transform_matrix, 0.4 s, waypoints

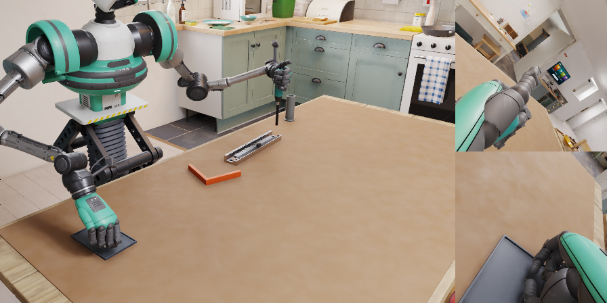R 533 -381 9, -5 -4 -100, 100 3 -5, 1, tips 18 36 106, 18 59 108, 6 44 74, -10 40 66, -22 39 59. L 446 413 280, 12 -99 3, -99 -12 -1, 0, tips 65 -96 79, 21 -45 80, 5 -43 80, -11 -36 77, -29 -49 77. Base. Camera 1334 -843 658, -60 69 -41, 75 66 1
right matrix: -0.032 0.998 -0.045 0.533 0.999 0.030 -0.044 -0.381 -0.043 -0.047 -0.998 0.009; gripper: 0.001; thumb: 0.018 0.036 0.106; index: 0.018 0.059 0.108; middle: 0.006 0.044 0.074; ring: -0.010 0.040 0.066; little: -0.022 0.039 0.059
left matrix: -0.008 -0.993 0.116 0.446 0.026 -0.116 -0.993 0.413 1.000 -0.005 0.027 0.280; gripper: 0.000; thumb: 0.065 -0.096 0.079; index: 0.021 -0.045 0.080; middle: 0.005 -0.043 0.080; ring: -0.011 -0.036 0.077; little: -0.029 -0.049 0.077
base: 0.000 0.000 0.000

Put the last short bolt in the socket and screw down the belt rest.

right matrix: -0.032 0.998 -0.045 0.533 0.999 0.030 -0.044 -0.381 -0.042 -0.046 -0.998 0.003; little: -0.021 0.039 0.059
left matrix: -0.007 -0.993 0.116 0.445 0.017 -0.116 -0.993 0.413 1.000 -0.005 0.018 0.281; thumb: 0.064 -0.096 0.080; index: 0.021 -0.044 0.077; middle: 0.005 -0.044 0.077; ring: -0.011 -0.037 0.073; little: -0.029 -0.049 0.076
